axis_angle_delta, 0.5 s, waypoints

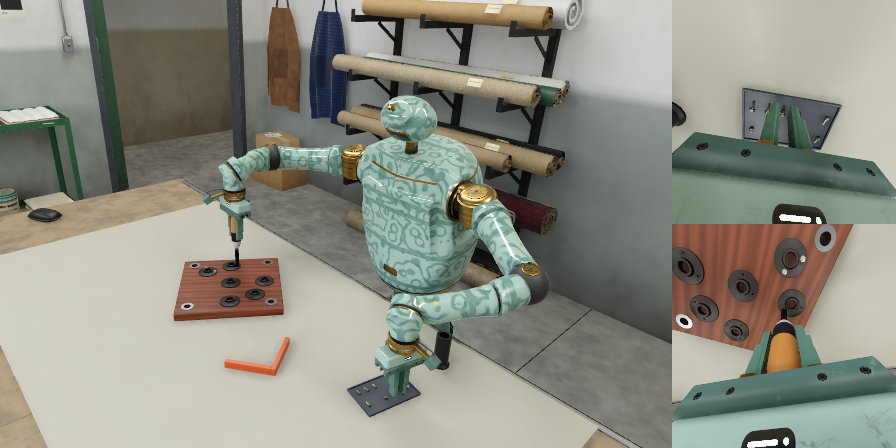R 513 -352 149, 1 0 -100, 0 -100 0, 31. L 522 370 35, 0 0 -100, 97 -23 0, 13. Base. Camera 1249 939 863, -61 -68 -42, -75 66 4

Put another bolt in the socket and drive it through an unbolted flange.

right position: 0.0 0.0 -0.6; rotation: -0.09 -0.99 -0.09 0.1; gripper: 0.0
left position: 0.1 0.0 0.0
